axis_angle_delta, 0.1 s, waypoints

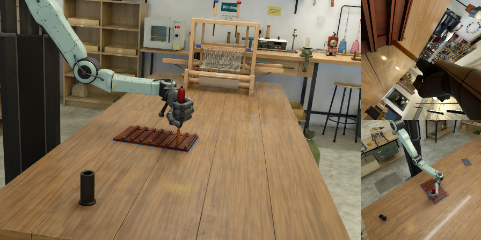R 564 430 148, 69 -72 -8, 71 70 -12, 0, tips 44 78 123, 27 50 78, 7 49 78, -13 43 74. Base. Camera 1913 -158 566, -87 40 -28, 40 91 7

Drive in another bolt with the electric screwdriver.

position: 0.0 0.0 -0.1; rotation: -0.91 -0.34 -0.22 0.8; thumb: -0.2 0.6 -0.4; index: 0.1 0.5 -1.2; middle: 0.0 0.2 -0.5; ring: -0.1 0.6 -1.2
base: 0.0 0.0 0.0
